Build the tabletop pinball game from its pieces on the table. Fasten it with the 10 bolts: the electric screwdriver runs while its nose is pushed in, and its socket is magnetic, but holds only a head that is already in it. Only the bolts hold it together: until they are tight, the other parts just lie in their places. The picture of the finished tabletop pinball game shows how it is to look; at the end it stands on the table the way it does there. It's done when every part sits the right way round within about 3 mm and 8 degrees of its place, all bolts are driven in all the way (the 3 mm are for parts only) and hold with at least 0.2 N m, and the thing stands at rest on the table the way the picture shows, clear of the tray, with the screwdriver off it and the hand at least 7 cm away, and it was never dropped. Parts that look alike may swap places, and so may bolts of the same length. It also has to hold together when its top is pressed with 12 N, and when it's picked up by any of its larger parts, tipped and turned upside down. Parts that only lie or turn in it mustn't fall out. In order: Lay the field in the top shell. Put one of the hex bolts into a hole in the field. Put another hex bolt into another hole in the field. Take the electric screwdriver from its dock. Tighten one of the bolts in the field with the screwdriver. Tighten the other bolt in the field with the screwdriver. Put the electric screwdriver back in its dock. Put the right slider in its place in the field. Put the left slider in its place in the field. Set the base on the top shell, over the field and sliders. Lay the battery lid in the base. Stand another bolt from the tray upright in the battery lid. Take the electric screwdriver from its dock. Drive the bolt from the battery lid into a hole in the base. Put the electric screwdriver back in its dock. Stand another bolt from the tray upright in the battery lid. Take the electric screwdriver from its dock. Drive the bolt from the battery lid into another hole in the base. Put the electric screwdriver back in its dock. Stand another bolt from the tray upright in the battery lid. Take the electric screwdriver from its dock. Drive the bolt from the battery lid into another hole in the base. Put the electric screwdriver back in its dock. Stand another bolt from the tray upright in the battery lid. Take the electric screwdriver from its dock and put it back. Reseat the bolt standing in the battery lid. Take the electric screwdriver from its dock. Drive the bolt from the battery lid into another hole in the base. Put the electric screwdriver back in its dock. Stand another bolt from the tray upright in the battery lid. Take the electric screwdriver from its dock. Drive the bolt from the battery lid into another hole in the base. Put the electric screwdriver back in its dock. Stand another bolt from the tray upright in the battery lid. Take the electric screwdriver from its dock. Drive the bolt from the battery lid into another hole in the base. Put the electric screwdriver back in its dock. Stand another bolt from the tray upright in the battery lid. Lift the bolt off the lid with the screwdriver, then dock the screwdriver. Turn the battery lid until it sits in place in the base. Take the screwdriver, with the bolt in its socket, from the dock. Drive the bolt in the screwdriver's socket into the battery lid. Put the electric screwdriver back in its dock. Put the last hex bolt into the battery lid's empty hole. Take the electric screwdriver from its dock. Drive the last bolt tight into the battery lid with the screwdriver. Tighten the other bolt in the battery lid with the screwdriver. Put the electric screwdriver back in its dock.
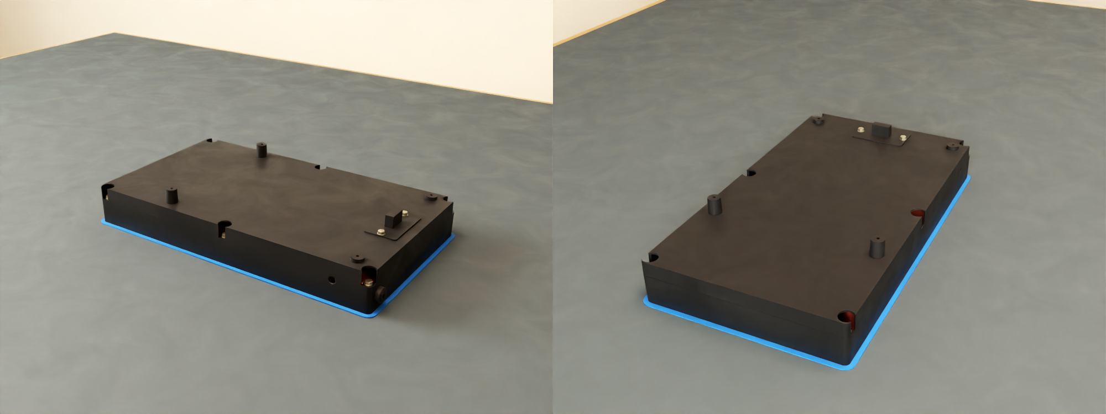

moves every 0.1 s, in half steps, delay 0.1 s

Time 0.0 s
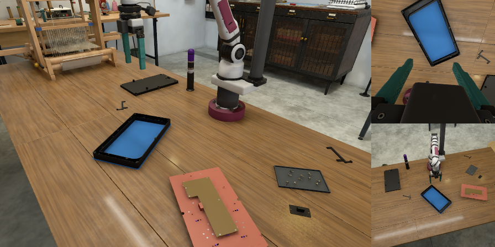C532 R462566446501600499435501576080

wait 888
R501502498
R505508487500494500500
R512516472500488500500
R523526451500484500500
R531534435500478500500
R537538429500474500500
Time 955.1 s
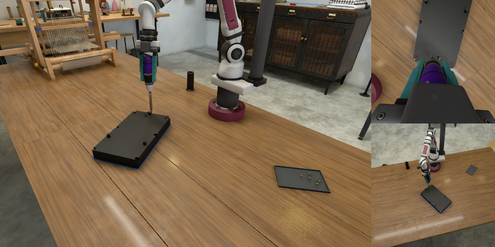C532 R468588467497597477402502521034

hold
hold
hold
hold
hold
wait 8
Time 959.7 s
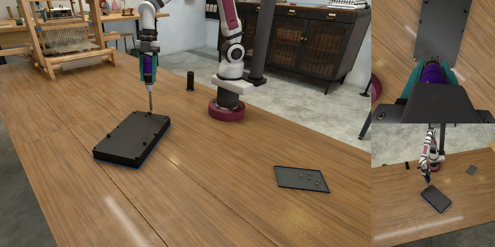C532 R468588467497597477402501521034

hold
hold
hold
hold
hold
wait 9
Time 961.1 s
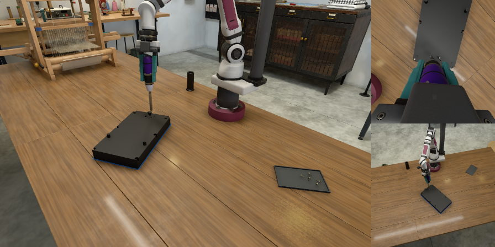C532 R468588467497597477402501521034

hold
hold
hold
hold
hold
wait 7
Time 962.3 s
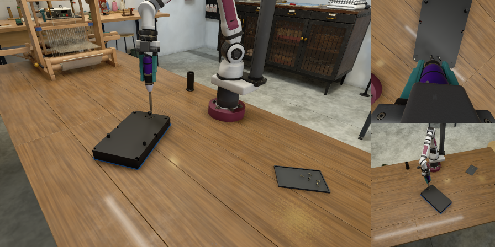C532 R468588467497597477402501521034

hold
hold
hold
hold
hold
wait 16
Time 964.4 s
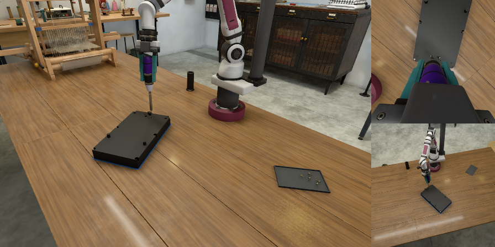C532 R468588467497597477402501521034

hold
hold
hold
hold
hold
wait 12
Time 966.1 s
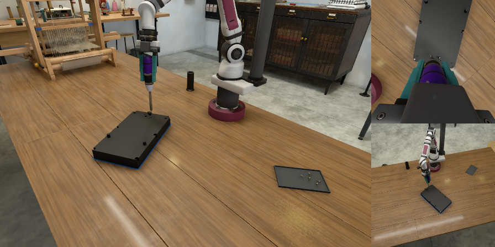C532 R468588467497597477402501521034

hold
hold
hold
hold
hold
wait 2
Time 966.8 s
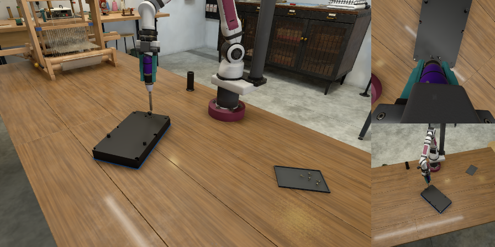C532 R468588467497597477402501521034

hold
hold
hold
hold
hold
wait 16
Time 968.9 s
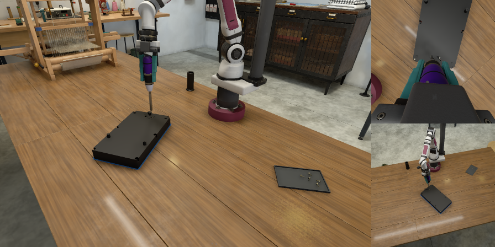C532 R468588467497597477402501521034

hold
hold
hold
hold
hold
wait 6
